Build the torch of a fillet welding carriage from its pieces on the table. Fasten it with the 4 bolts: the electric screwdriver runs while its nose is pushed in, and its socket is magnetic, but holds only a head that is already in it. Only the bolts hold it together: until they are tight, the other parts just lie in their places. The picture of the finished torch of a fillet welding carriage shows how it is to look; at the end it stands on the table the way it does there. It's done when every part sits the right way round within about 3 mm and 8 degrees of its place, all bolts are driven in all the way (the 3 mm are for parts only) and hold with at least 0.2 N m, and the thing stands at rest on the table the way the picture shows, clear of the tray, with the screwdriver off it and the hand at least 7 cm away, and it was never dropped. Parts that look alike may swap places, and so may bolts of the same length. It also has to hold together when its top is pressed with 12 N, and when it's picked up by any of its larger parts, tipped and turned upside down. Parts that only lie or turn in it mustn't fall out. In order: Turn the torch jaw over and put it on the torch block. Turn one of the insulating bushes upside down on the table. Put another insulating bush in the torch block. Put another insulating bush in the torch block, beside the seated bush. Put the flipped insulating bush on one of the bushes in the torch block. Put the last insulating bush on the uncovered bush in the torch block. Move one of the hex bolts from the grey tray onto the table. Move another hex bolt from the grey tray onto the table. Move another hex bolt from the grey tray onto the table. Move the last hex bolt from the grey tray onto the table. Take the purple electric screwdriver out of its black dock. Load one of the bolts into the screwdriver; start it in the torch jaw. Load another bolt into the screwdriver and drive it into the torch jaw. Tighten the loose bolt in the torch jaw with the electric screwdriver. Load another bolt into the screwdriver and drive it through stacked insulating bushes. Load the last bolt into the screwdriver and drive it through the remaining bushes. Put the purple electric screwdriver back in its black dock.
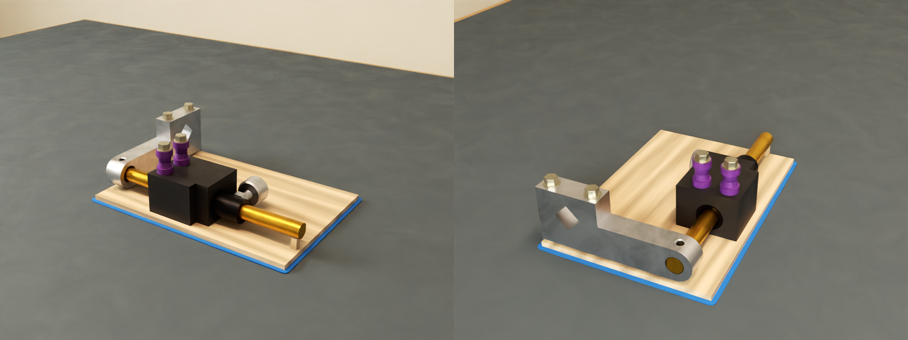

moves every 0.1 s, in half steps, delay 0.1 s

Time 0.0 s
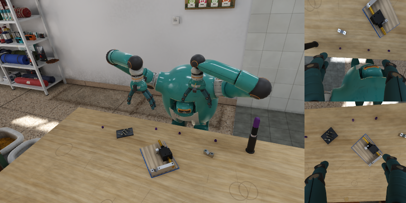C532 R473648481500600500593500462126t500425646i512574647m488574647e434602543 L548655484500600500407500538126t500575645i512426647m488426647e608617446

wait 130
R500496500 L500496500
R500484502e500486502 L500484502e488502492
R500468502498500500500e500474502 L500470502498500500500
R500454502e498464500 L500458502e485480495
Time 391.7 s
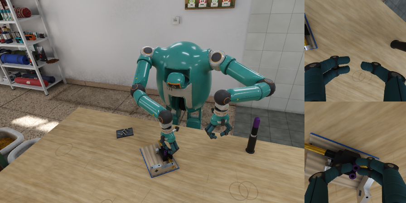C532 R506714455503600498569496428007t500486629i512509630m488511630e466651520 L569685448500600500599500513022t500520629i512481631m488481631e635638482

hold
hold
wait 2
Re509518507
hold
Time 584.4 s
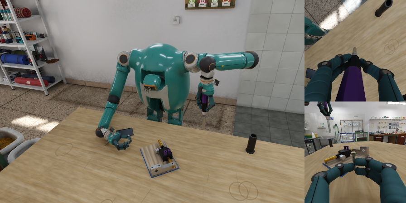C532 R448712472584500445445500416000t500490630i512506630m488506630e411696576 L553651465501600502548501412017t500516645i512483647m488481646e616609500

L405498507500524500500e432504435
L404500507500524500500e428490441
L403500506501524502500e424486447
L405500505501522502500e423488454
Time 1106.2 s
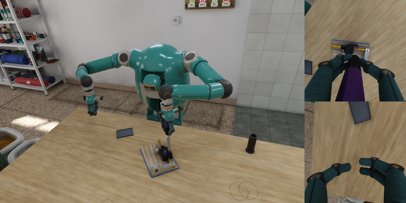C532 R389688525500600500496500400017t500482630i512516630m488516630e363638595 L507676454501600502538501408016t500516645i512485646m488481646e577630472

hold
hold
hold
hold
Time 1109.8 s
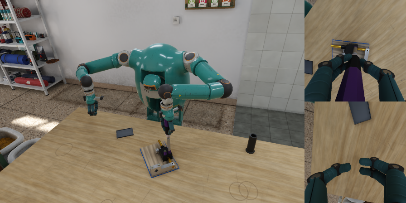C532 R389688525500600500496500400017t500482630i512516630m488516630e363638595 L507675454501600502538502408016t500516645i512485646m488481646e577629472

L486462497e487460495
L474476495
L474494494
L482508494
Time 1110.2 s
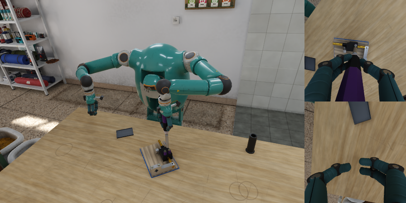C532 R389688525500600500496500400017t500482630i512516630m488516630e363638595 L504668454500600502538501407016t500516645i512485646m488481646e574624471

L492516497
L497516499
L500510500
L500504500
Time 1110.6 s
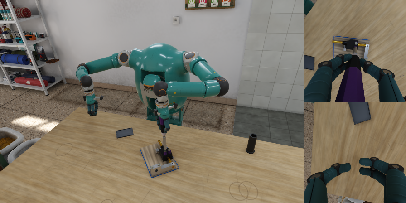C532 R389688525500600500496500400017t500482630i512516630m488516630e363638595 L501671453501600502538502408016t500516645i512485646m488481646e572625470

hold
hold
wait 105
L500500500
L498502501
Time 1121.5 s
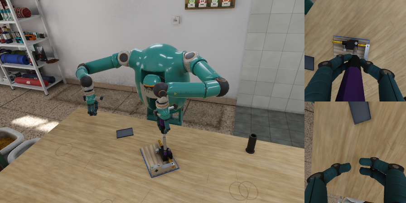C532 R389688525500600500496500400017t500482630i512516630m488516630e363638595 L501672453500600502538502408016t500516645i512485646m488481646e572626470

L497506499
hold
hold
hold
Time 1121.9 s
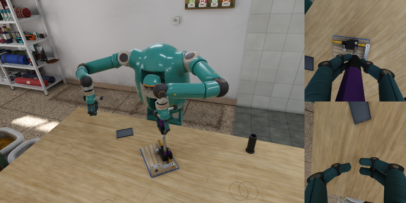C532 R389688525500600500496500400017t500482630i512516630m488516630e363638595 L501673452500600502538502408016t500516645i512485646m488481646e572626470

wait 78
L500500500
hold
hold
L500500500
hold
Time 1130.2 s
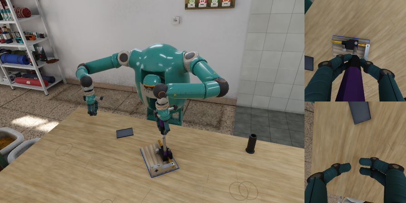C532 R389688525500600500496500400017t500482630i512516630m488516630e363638595 L501673452500600502538502408016t500516645i512485646m488481646e572627470

hold
L500500500
hold
L501500502
Lm500525490
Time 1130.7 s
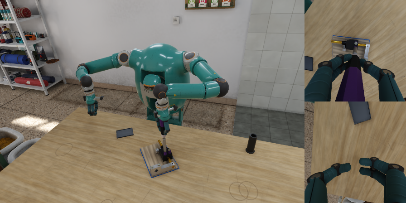C532 R389688525500600500496500400017t500482630i512516630m488516630e363638595 L501673452500600502538502408016t500516645i512485646m488481646e572627470

L500500500
hold
L500500500m500525489
hold
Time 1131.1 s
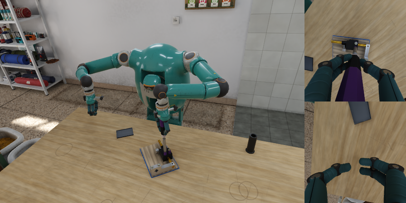C532 R389688525500600500496500400017t500482630i512516630m488516630e363638595 L501674452500600502538502408016t500516645i512485646m488481646e572627470

hold
L500500500
hold
L500498500
hold
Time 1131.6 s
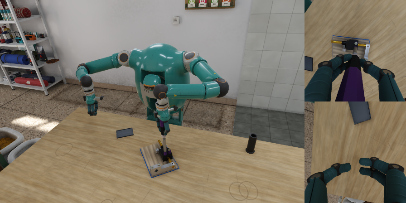C532 R389688525500600500496500400017t500482630i512516630m488516630e363638595 L501674452500600502538502408016t500516645i512485646m488481646e572627471

hold
hold
hold
hold
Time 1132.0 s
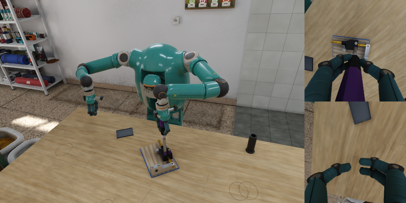C532 R389688525500600500496500400017t500482630i512516630m488516630e363638595 L501674452500600502538502408016t500516645i512485646m488481646e572627470

hold
hold
L500502500
L500510500
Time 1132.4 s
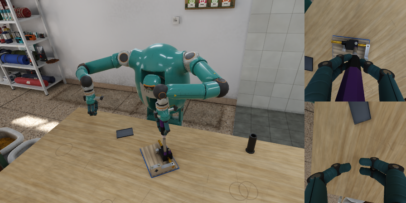C532 R389688525500600500496500400017t500482630i512516630m488516630e363638595 L501674452500600502538501408016t500516645i512485646m488481646e572627471

L500518500
L500518500
hold
hold
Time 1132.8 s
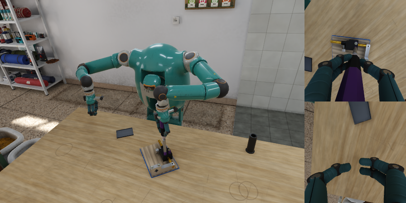C532 R389688525500600500496500400017t500482630i512516630m488516630e363638595 L501676452500600502538502408016t500516645i512484646m488481646e572628471

L501508502
hold
hold
hold
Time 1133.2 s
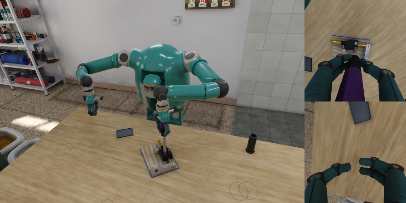C532 R389688525500600500496500400017t500482630i512516630m488516630e363638595 L501676452500600502538501408016t500516645i512485646m488481646e572628471

hold
hold
hold
Le498522501
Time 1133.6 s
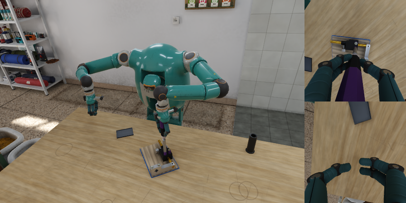C532 R389688525500600500496500400017t500482630i512516630m488516630e363638595 L501676452500600502538501408016t500516645i512485646m488481646e572628471

hold
hold
hold
hold
